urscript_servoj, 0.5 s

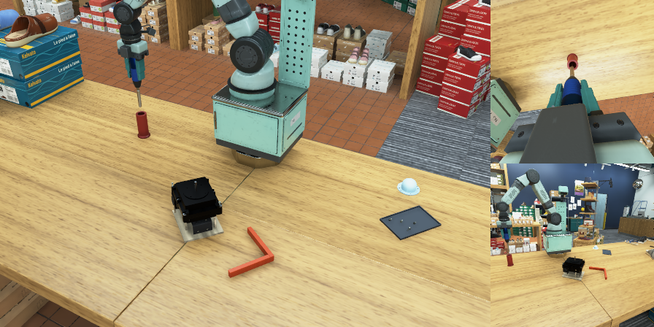R joints 80 24 4 117 -2 39 -74, 99 -435 248, 1 0 -100, 0 -100 0, 33. Camera 1320 670 973, -72 -40 -57, -48 88 0
servoj([1.3971, 0.4201, 0.0779, 2.0368, -0.0423, 0.6853, -1.2926])
rq_move(165)

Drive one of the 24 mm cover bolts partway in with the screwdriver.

servoj([1.3227, 0.4134, 0.0874, 2.0379, -0.0601, 0.6898, -1.2352])
rq_move(255)
